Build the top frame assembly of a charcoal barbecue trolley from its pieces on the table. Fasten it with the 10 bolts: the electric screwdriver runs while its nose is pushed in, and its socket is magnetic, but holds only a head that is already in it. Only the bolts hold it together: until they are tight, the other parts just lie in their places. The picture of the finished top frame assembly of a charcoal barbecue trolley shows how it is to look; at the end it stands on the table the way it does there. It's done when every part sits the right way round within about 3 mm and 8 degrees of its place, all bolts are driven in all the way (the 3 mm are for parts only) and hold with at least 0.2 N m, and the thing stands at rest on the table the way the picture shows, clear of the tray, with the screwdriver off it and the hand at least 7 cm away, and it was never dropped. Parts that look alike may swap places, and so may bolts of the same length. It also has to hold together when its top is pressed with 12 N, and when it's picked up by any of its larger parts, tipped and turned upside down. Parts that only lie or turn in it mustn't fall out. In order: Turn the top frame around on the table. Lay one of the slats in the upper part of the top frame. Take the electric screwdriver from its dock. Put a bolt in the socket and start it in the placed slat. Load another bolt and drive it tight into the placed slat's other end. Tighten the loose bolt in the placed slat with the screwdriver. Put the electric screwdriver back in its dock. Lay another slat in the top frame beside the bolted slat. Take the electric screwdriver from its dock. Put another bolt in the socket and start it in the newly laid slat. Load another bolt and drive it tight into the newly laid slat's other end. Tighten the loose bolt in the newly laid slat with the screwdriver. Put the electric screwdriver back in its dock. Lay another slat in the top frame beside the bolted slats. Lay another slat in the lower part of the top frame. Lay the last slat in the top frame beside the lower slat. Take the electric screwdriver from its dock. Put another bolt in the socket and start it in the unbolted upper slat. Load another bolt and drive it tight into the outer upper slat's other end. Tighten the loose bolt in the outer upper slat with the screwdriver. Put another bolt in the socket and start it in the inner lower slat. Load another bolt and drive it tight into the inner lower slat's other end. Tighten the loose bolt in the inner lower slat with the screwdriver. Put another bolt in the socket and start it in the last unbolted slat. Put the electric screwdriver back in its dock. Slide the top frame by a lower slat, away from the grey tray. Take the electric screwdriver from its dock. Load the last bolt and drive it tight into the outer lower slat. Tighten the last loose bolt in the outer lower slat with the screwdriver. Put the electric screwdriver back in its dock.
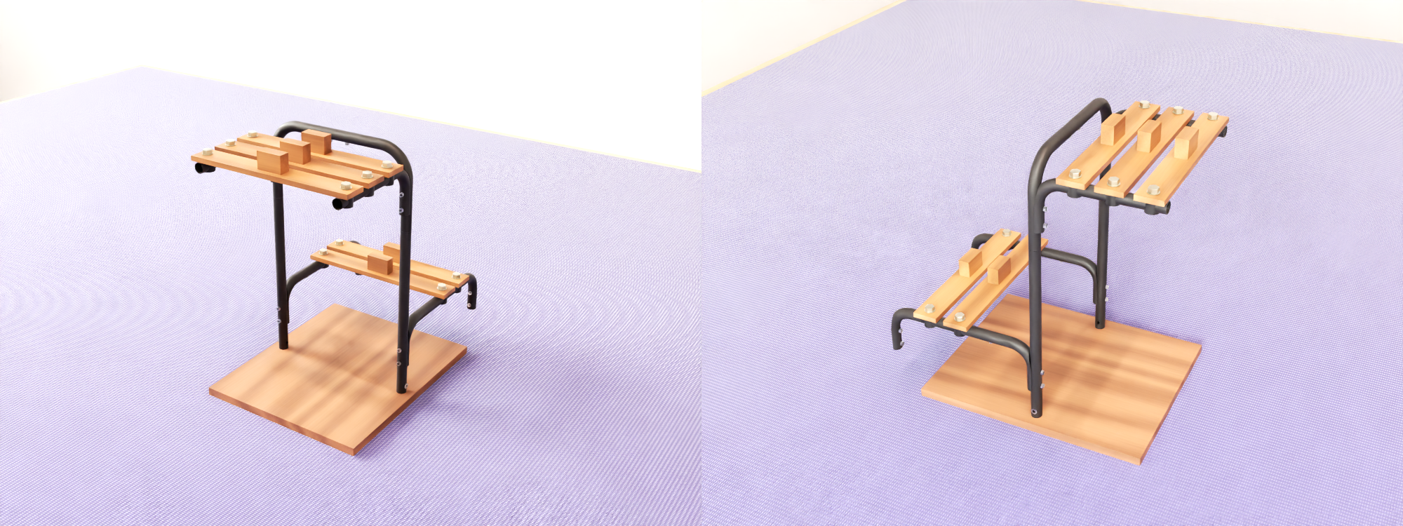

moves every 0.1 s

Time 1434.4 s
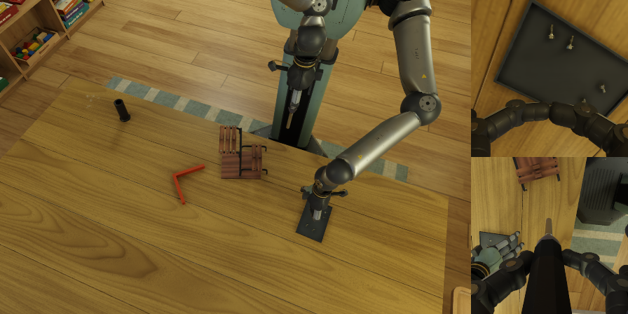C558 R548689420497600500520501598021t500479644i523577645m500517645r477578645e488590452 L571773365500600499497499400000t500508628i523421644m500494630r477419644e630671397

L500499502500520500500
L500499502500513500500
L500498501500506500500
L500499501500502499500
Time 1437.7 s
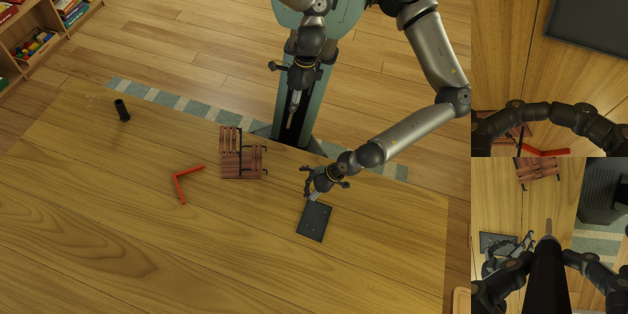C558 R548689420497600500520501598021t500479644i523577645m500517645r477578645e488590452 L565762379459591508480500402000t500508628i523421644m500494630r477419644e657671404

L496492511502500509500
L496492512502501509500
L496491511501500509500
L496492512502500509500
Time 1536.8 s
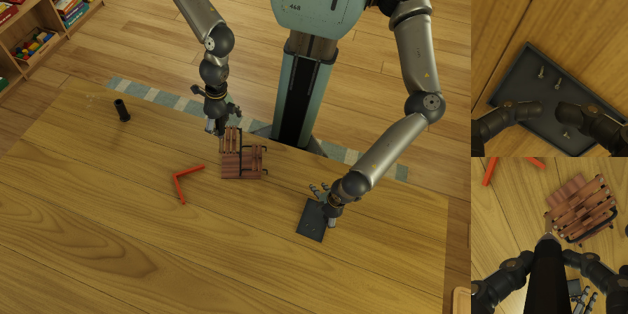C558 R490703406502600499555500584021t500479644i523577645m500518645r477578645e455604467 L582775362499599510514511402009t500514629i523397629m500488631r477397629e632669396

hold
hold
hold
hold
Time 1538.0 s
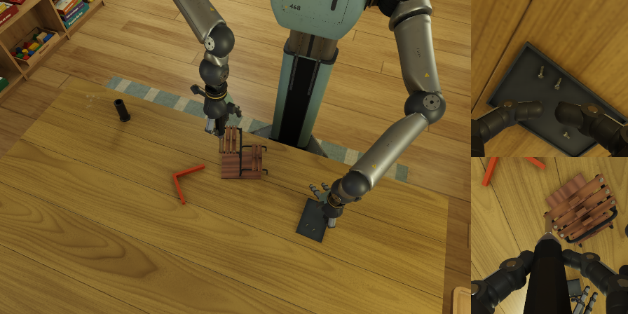C558 R490703406502600499555500584021t500479644i523577645m500518645r477578645e455604467 L582775362499599510514511402009t500514629i523397629m500488631r477397629e632669396

hold
hold
hold
hold
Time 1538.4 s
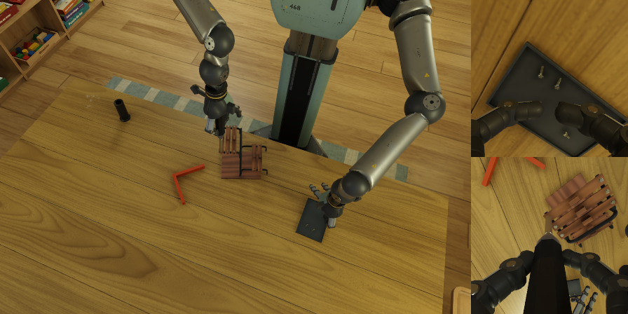C558 R490703406502600499555500584021t500479644i523577645m500518645r477578645e455604467 L582775362499599510514511402009t500514629i523397629m500488631r477397629e632669396

hold
hold
hold
hold
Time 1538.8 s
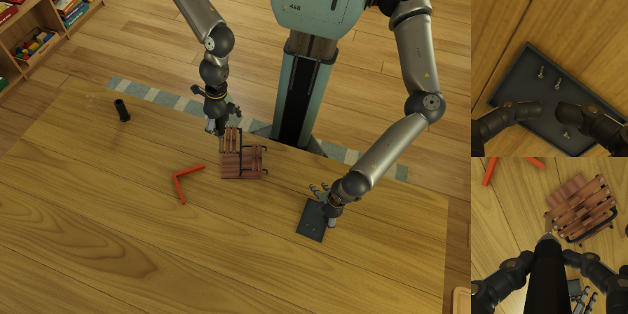C558 R490703406502600499555500584021t500479644i523577645m500518645r477578645e455604467 L582775362499599510514511402009t500514629i523397629m500488631r477397629e632669396

hold
hold
hold
hold
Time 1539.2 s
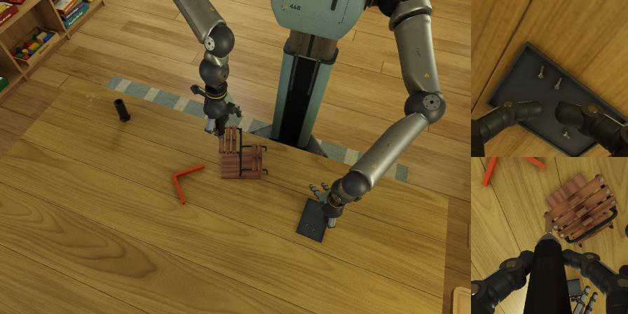C558 R490703406502600499555500584021t500479644i523577645m500518645r477578645e455604467 L582775362499599510514511402009t500514629i523397629m500488631r477397629e632669396

hold
hold
hold
hold
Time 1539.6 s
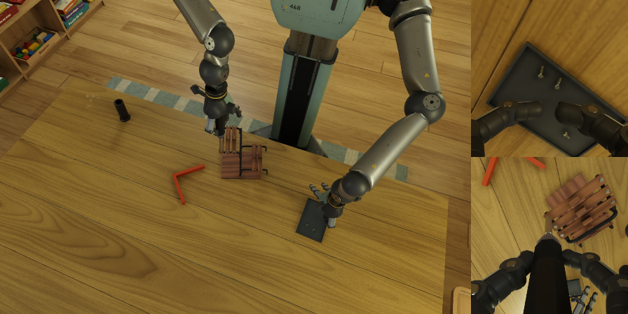C558 R490703406502600499555500584021t500479644i523577645m500518645r477578645e455604467 L582775362499599510514511402009t500514629i523397629m500488631r477397629e632669396

hold
hold
hold
hold
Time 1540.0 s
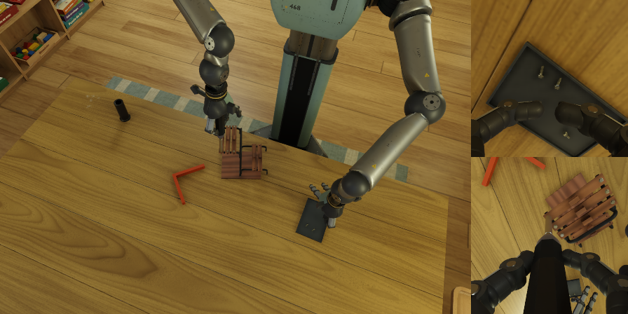C558 R490703406502600499555500584021t500479644i523577645m500518645r477578645e455604467 L582775362499599510514511402009t500514629i523397629m500488631r477397629e632669396

hold
hold
hold
hold
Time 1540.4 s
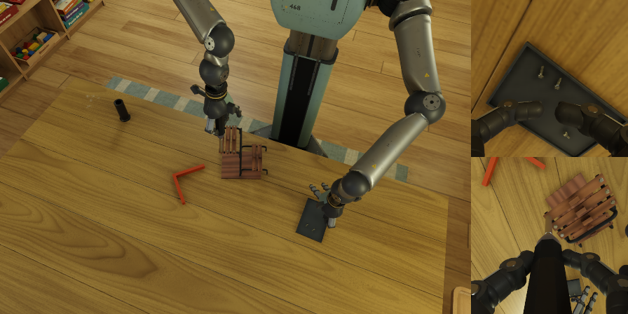C558 R490703406502600499555500584021t500479644i523577645m500518645r477578645e455604467 L582775362499599510514511402009t500514629i523397629m500488631r477397629e632669396

hold
hold
hold
hold
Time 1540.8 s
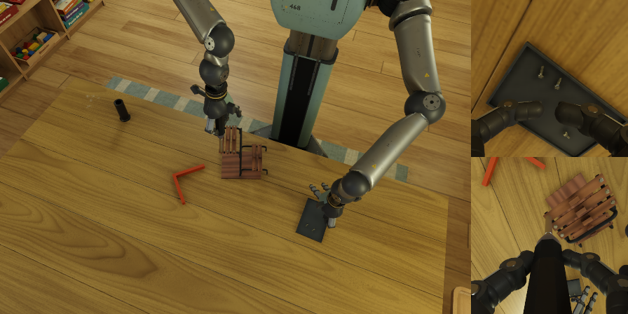C558 R490703406502600499555500584021t500479644i523577645m500518645r477578645e455604467 L582775362499599510514511402009t500514629i523397629m500488631r477397629e632669396

hold
hold
hold
hold
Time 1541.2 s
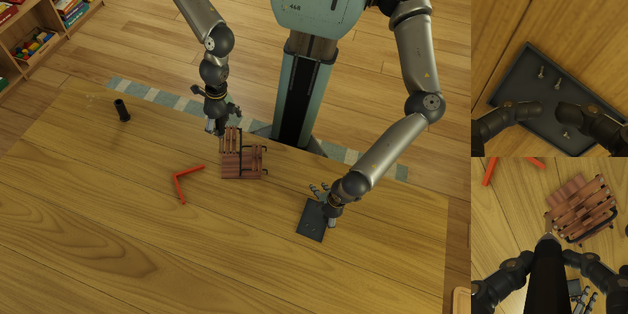C558 R490703406502600499555500584021t500479644i523577645m500518645r477578645e455604467 L582775362499599510514511402009t500514629i523397629m500488631r477397629e632669396

hold
R500499501500498500500e505498497
R500500501500492500500
R501500501500486500500
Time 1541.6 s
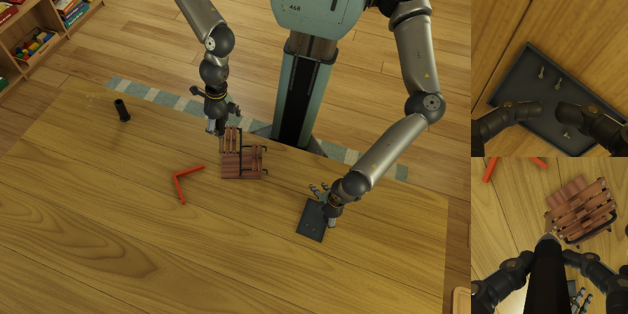C558 R490703405502600499548500588021t500479644i523577645m500518645r477578645e456603467 L582775362499599510514511402009t500514629i523397629m500488631r477397629e632670396

R500500501500483500500
R500500501500482500500
R500500501500482500500
R500500502500482500500
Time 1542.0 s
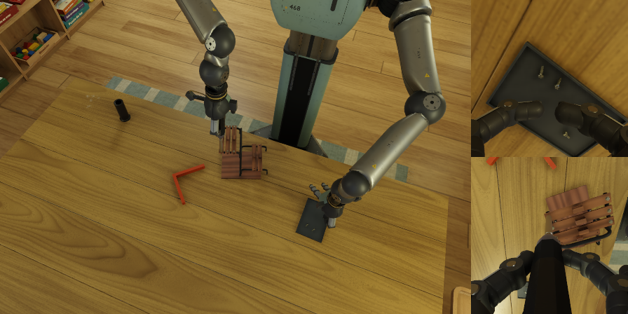C558 R490703405502600500523500597021t500479644i523577645m500518645r477578645e457602467 L582775362499599510514511402009t500514629i523397629m500488631r477397629e632670396

R500500502500483500500
R500500501500483500500
R500500501500482500500
R500500501500484500500e505496496
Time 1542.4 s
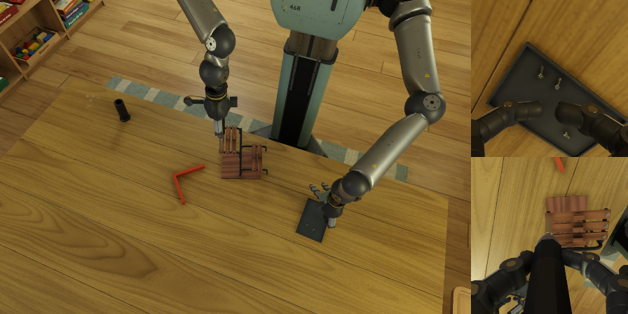C558 R490703405502600500496500600021t500479644i523577645m500518645r477578645e458600467 L582775362499599510514511402009t500514629i523397629m500488631r477397629e632670396

R500500502500491500500
hold
hold
hold
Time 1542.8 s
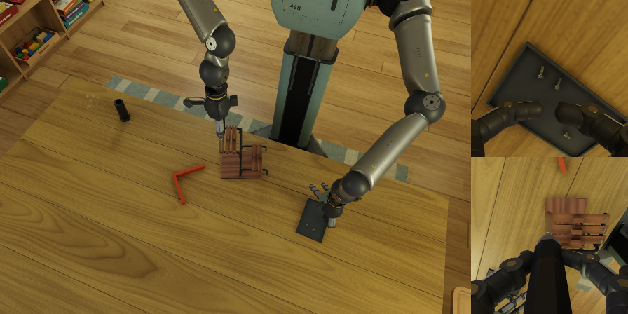C558 R490703406502600500491500600021t500479644i523577645m500518645r477578645e458599467 L582775362499599511514511402009t500514629i523397629m500488631r477397629e632670396

hold
hold
hold
hold
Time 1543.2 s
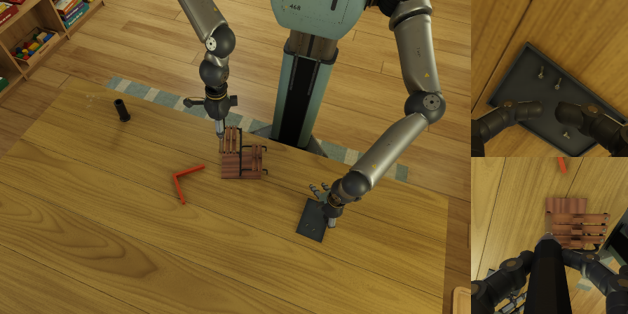C558 R490703406502600500492500600021t500479644i523577645m500518645r477578645e458599467 L582775362499599511514511402009t500514629i523397629m500488631r477397629e632669396

hold
hold
hold
hold
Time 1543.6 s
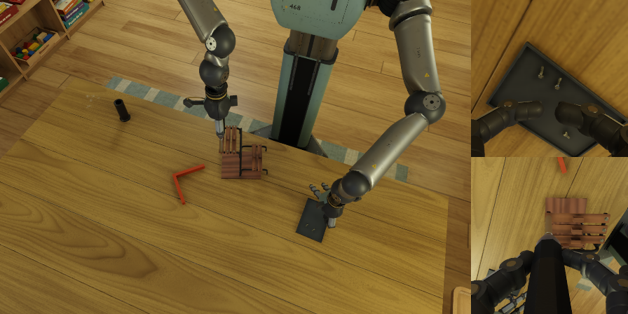C558 R490703406502600500492500600021t500479644i523577645m500518645r477578645e458599467 L582775362499599510514511402009t500514629i523397629m500488631r477397629e632669396

hold
hold
hold
hold
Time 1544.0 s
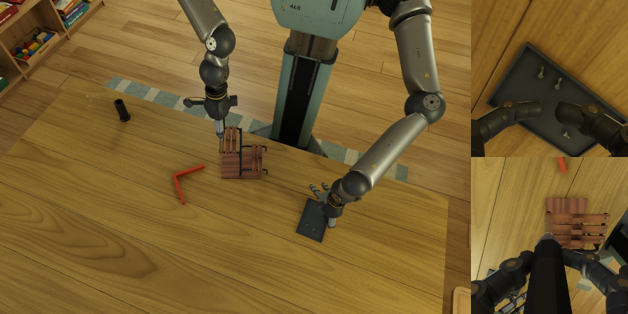C558 R490703406502600500492500600021t500479644i523577645m500518645r477578645e458599467 L582775362499599510514511402009t500514629i523397629m500488631r477397629e632669396

hold
hold
hold
hold
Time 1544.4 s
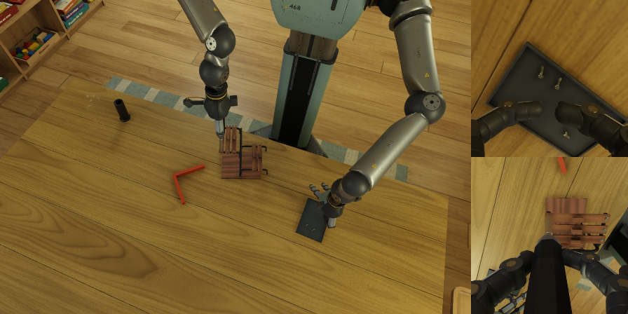C558 R490703406502600500492500600021t500479644i523577645m500518645r477578645e458599467 L582775362499599510514511402009t500514629i523397629m500488631r477397629e632669396

hold
hold
hold
hold
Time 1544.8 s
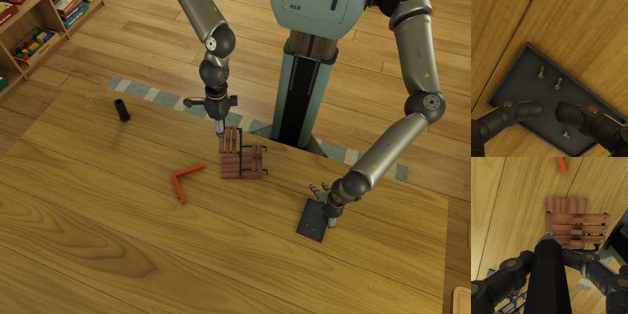C558 R490703406502600500492500600021t500479644i523577645m500518645r477578645e458599467 L582775362499599510514511402009t500514629i523397629m500488631r477397629e632669396

R501500501500502500500
R501500501500508500500
R500500501500514500500
R500500501500517500500
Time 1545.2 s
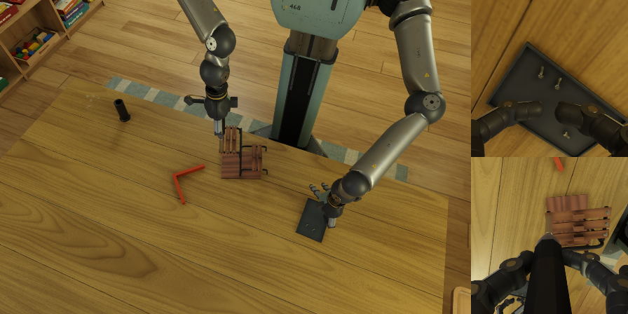C558 R490703405501600500506500600021t500479644i523577645m500518645r477578645e458600467 L582775362499599510514511402009t500514629i523397629m500488631r477397629e632669396

R500500501500518500500
R500500501500518500500
R500500501500518500500
R500500501500518500500
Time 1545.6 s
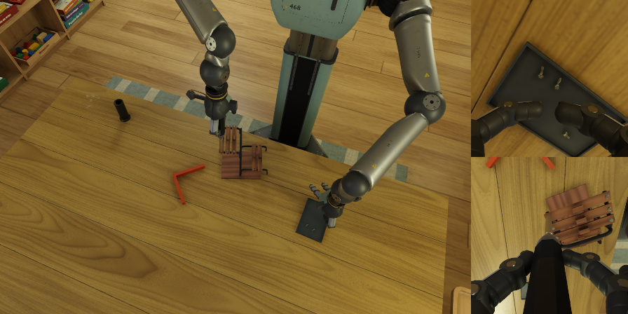C558 R490703405501600500529500596021t500479644i523577645m500518645r477578645e456602467 L582775362499599510514511402009t500514629i523397629m500488631r477397629e632669396

R500500501500518500500
R500500501500517500500e500503498
R500500501500515500500
R500500502500509500500
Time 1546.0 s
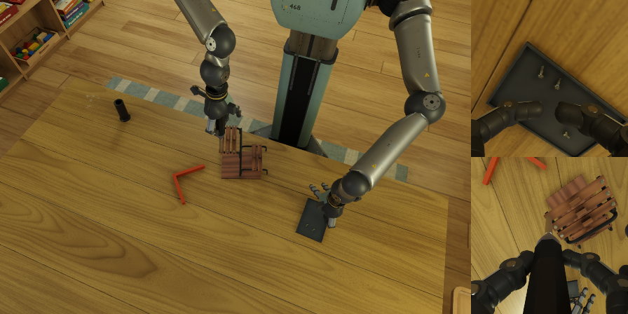C558 R490703405501600500554500584021t500479644i523577645m500518645r477578645e456603467 L582775362499599510514511402009t500514629i523397629m500488631r477397629e632669396

hold
hold
R500500501
hold
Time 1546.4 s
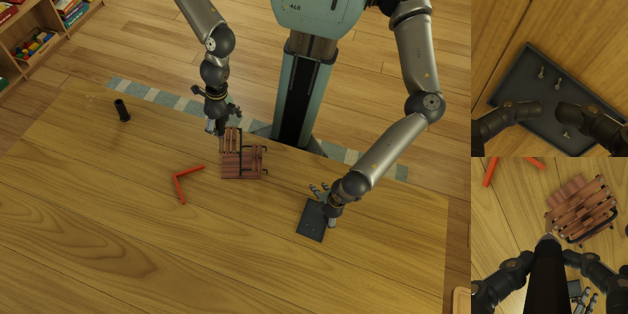C558 R490703405501600500555500584021t500479644i523577645m500518645r477578645e455603467 L582775362499599510514511402009t500514629i523397629m500488631r477397629e632669396

hold
hold
hold
hold
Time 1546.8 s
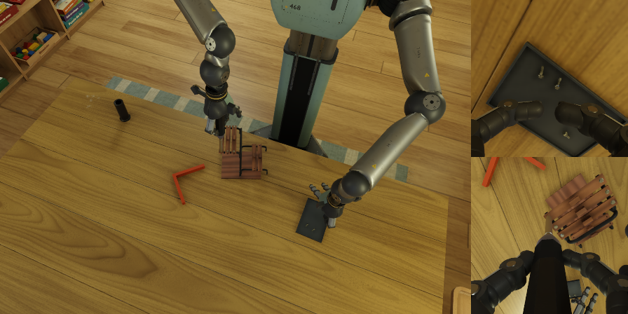C558 R490703405501600500555500584021t500479644i523577645m500518645r477578645e456603467 L582775362499599510514511402009t500514629i523397629m500488631r477397629e632669396

hold
hold
hold
hold
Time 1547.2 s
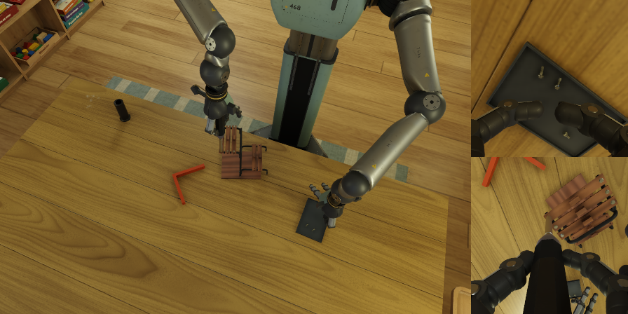C558 R490703405501600500555500584021t500479644i523577645m500518645r477578645e456603467 L582775362499599510514511402009t500514629i523397629m500488631r477397629e632669396

hold
hold
hold
hold
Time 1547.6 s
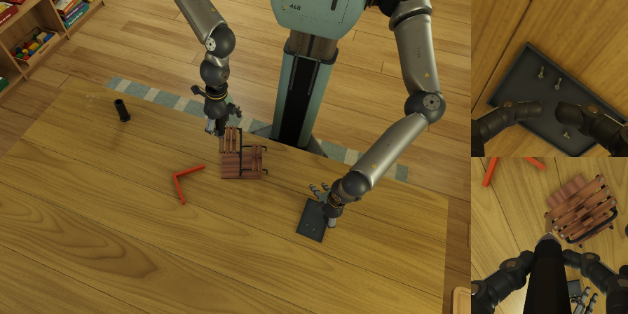C558 R490703405501600500555500584021t500479644i523577645m500518645r477578645e456603467 L582775362499599510514511402009t500514629i523397629m500488631r477397629e632669396

hold
hold
hold
hold
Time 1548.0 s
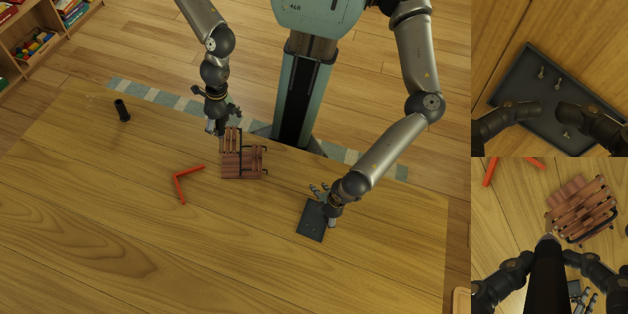C558 R490703405501600500555500584021t500479644i523577645m500518645r477578645e456603467 L582775362499599510514511402009t500514629i523397629m500488631r477397629e632669396

hold
hold
hold
R500500501500496500500
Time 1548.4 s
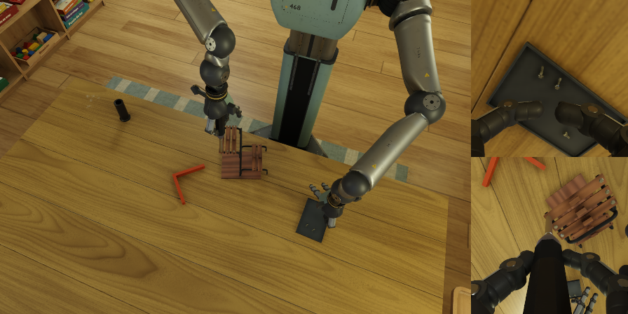C558 R490703405501600500554500584021t500479644i523577645m500518645r477578645e456603467 L582775362499599510514511402009t500514629i523397629m500488631r477397629e632669396

R500500501500489500500
R500500502500485500500
R500501502500483500500
R500501502500482500500
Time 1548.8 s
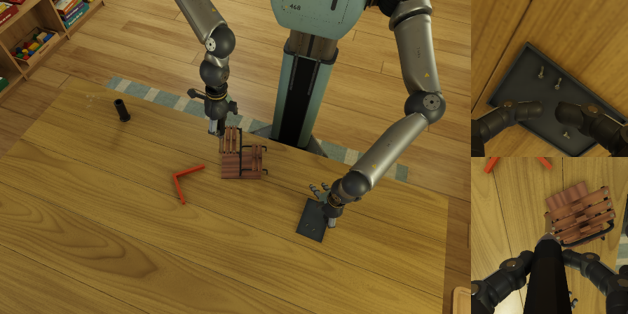C558 R490704405502600500534499594021t500479644i523577645m500518645r477578645e456603467 L582775362499599510514511402009t500514629i523397629m500488631r477397629e632669396

R500500501500482500500e504496498
R500500501500482500500
R500500501500483500500
R500501501500483500500
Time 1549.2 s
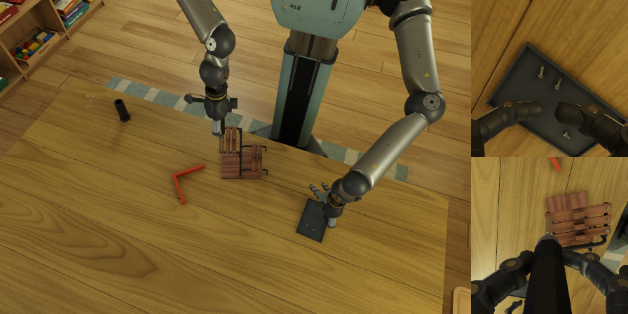C558 R490703405502600500508500600021t500479644i523577645m500518645r477578645e457601467 L582775362499599510514511402009t500514629i523397629m500488631r477397629e632669396

R500501501500483500500
R500500502500485500500
hold
R500500502500498500500
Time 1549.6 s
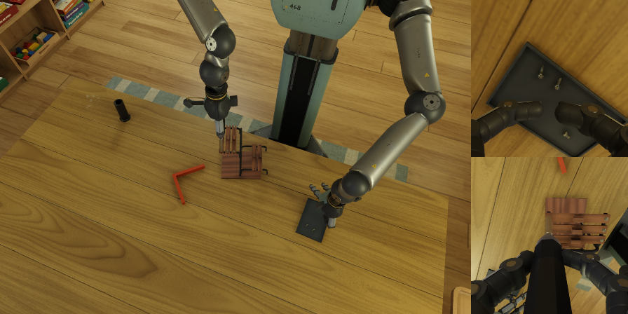C558 R490703405502600501491500600021t500479644i523577645m500518645r477578645e458600467 L582775362499599510514511402009t500514629i523397629m500488631r477397629e632669396

hold
hold
hold
hold
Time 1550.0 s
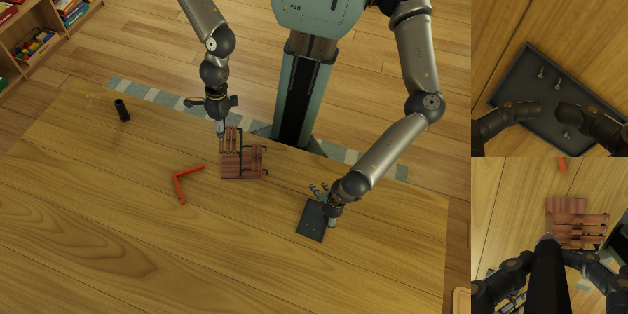C558 R490703405502600500491500600021t500479644i523577645m500518645r477578645e458600467 L582775362499599510514511402009t500514629i523397629m500488631r477397629e632669396

hold
hold
hold
hold
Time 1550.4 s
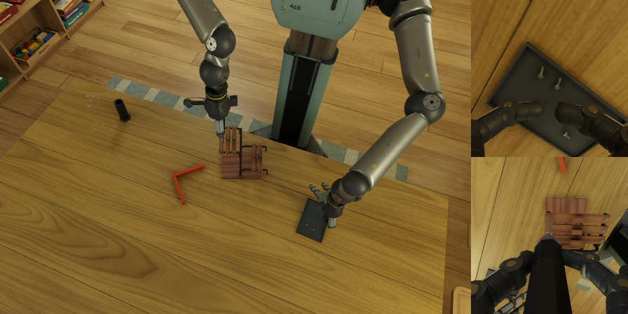C558 R490703405502600500491500600021t500479644i523577645m500518645r477578645e458600467 L582775362499599510514511402009t500514629i523397629m500488631r477397629e632669396

hold
hold
hold
hold
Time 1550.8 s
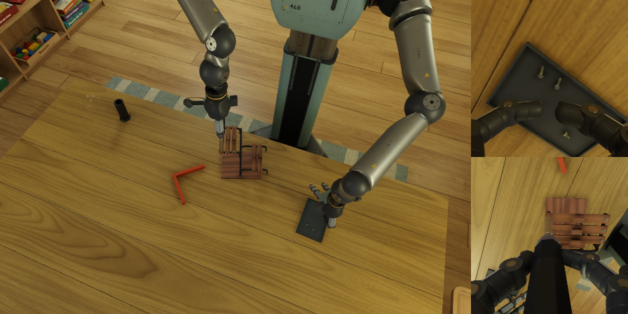C558 R490703405502600500491500600021t500479644i523577645m500518645r477578645e458600467 L582775362499599510514511402009t500514629i523397629m500488631r477397629e632669396

hold
hold
hold
hold
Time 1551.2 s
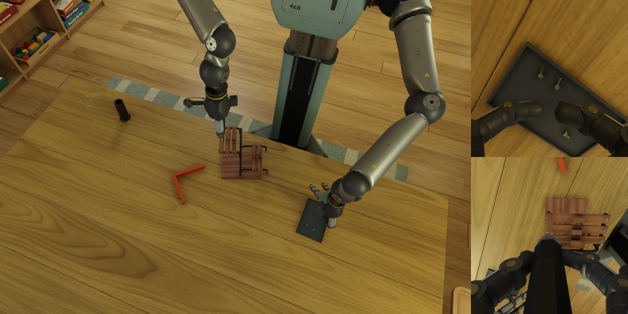C558 R490703405502600500491500600021t500479644i523577645m500518645r477578645e458600467 L582775362499599510514511402009t500514629i523397629m500488631r477397629e632669396

hold
hold
hold
hold
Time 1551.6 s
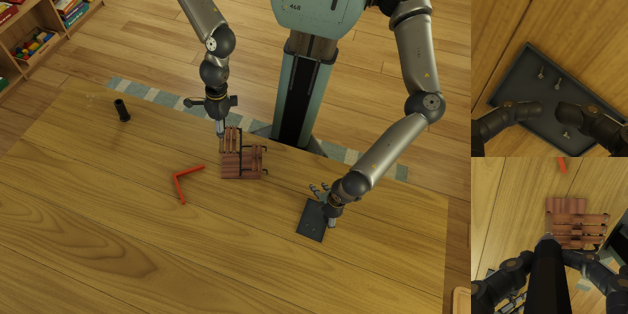C558 R490703405502600500491500600021t500479644i523577645m500518645r477578645e458600467 L582775362499599510514511402009t500514629i523397629m500488631r477397629e632669396

hold
hold
hold
hold
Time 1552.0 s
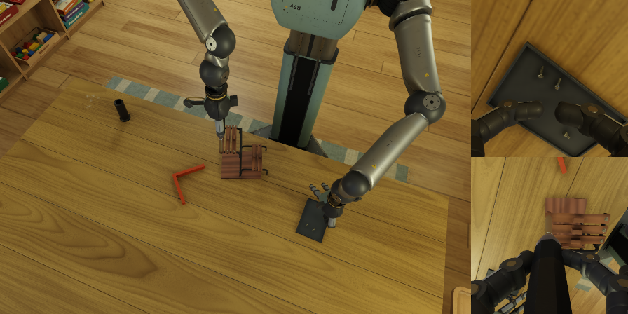C558 R490703405502600500491500600021t500479644i523577645m500518645r477578645e458600467 L582775362499599510514511402009t500514629i523397629m500488631r477397629e632669396

hold
hold
hold
hold
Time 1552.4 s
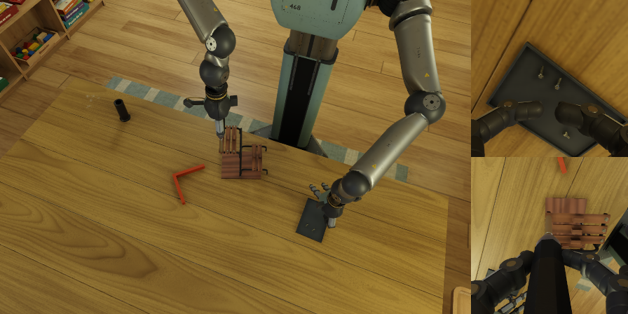C558 R490703405502600500491500600021t500479644i523577645m500518645r477578645e458600467 L582775362499599510514511402009t500514629i523397629m500488631r477397629e632669396

hold
hold
hold
hold
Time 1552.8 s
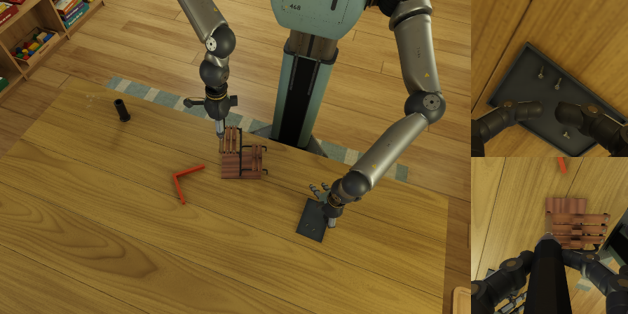C558 R490703405502600500491500600021t500479644i523577645m500518645r477578645e458600467 L582775362499599510514511402009t500514629i523397629m500488631r477397629e632669396

hold
hold
R505501504497500504500
R511501507495500509500
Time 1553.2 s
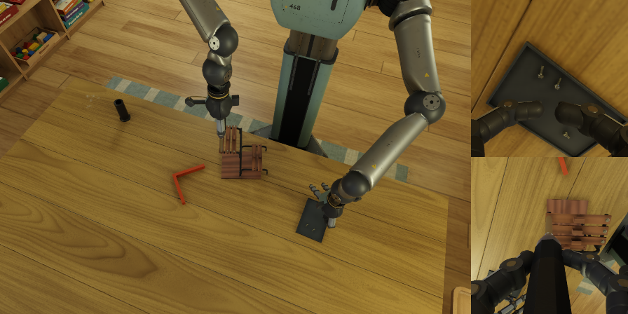C558 R491704406498600498491502600021t500479644i523577645m500518645r477578645e458599467 L582775361499599511514511402009t500514629i523397629m500488631r477397629e632669396

R514501509494500511500e515492491
R515502508494501511500
R514503508494501510500
R514504508494500510500
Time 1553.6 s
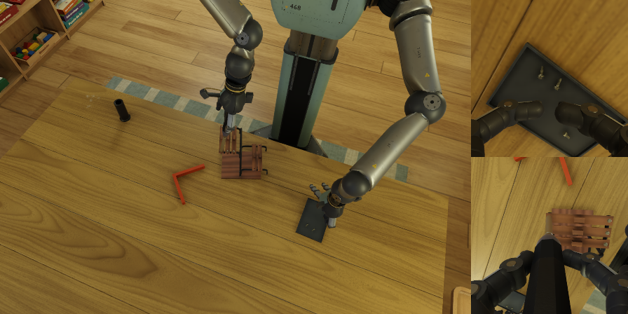C558 R496704409482598489490509599021t500479644i523577645m500518645r477578645e464596463 L582775362499599510514511402009t500514629i523397629m500488631r477397629e632670396

R514504508494500511500
R514505508494500511500
R513506508494500511500
R512506508495500510500
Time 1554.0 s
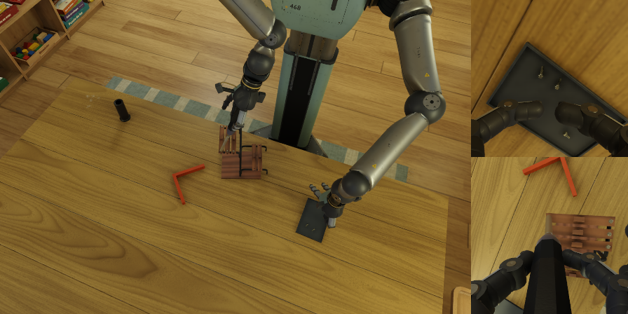C558 R502706412466592481488516598021t500479644i523577645m500518645r477578645e475594456 L582775362499599510514511402009t500514629i523397629m500488631r477397629e632670396

R508503506497500506500
R504499503
R501493502
R500487503500501499500
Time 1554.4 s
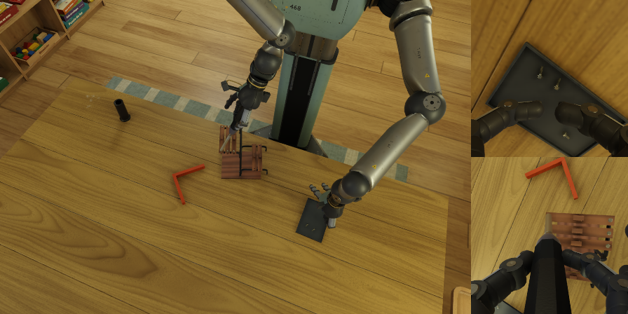C558 R503705413463591480487517598021t500479644i523577645m500518645r477578645e480594453 L582775361499599511514511402009t500514629i523397629m500488631r477397629e632670396

R498480501501501497500
R494475498502502493500e482488519
R484474493505503487500
R476476490508504482500t500519492
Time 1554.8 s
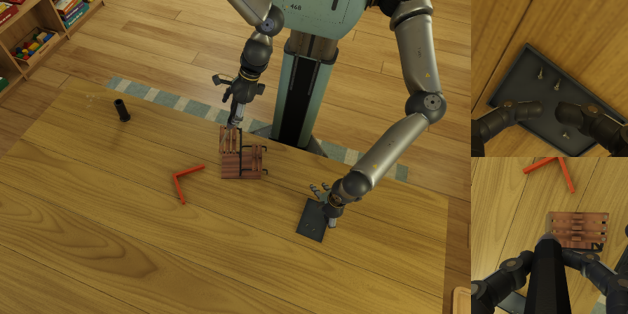C558 R500696411476596486493513599021t500479644i523577645m500518645r477578645e472589462 L582775361499599510514511402009t500514629i523397629m500488631r477397629e632669396

R471485488510505479500
R473497489509505480500
R480504492507504484500
R489505496504502491500
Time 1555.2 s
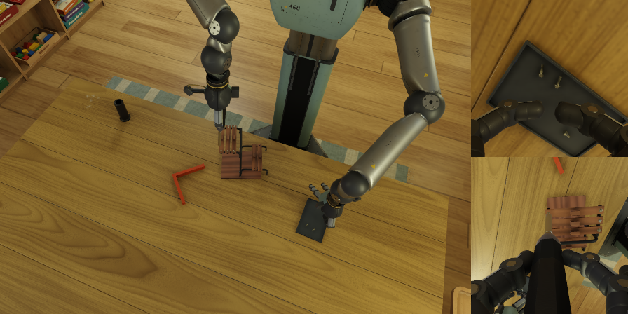C558 R490695406501600499501501600021t500479644i523577645m500518645r477578645e458595470 L582775361499599511514511402009t500514629i523397629m500488631r477397629e632669396

R496504499502501496500
R500502500
R502501501
R501500501
